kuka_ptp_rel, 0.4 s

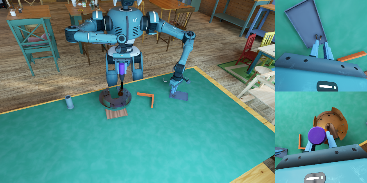R joints 96 30 -95 116 -121 87 -86, 489 -78 262, 58 -5 -82, -9 -100 0, 35. L joints 78 53 -102 86 -96 68 68, 487 325 57, 0 0 -100, 56 -83 0, 17. Torso joints 409. Base. Camera 1368 -167 876, -73 17 -66, 18 98 6

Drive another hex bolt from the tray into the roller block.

R: GRIP(0.7)
L: PTP_REL {A1 -1.54, A2 -0.50, A3 -0.27, A4 -0.75, A5 -0.72, A6 -1.59, A7 0.61}
L: GRIP(9.2)
